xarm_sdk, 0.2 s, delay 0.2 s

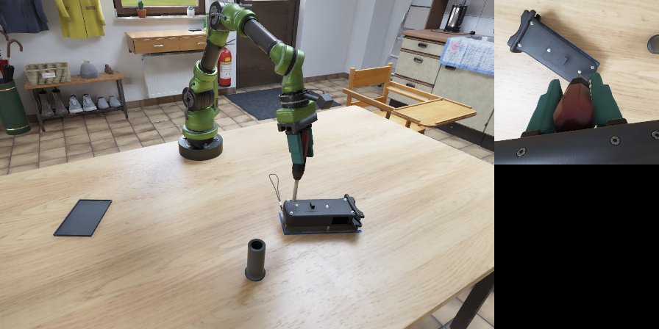R 410 -311 219, 27 -12 -96, -43 -90 0, 34. Camera 453 -982 584, -22 83 -52, 96 28 3
arm.set_servo_cartesian([410.1, -311.3, 218.7, -179.9, -17.0, -25.2])
arm.set_gripper_position(309)

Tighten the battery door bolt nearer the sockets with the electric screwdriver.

arm.set_servo_cartesian([409.9, -311.4, 219.6, -179.9, -17.0, -25.2])
arm.set_gripper_position(3)
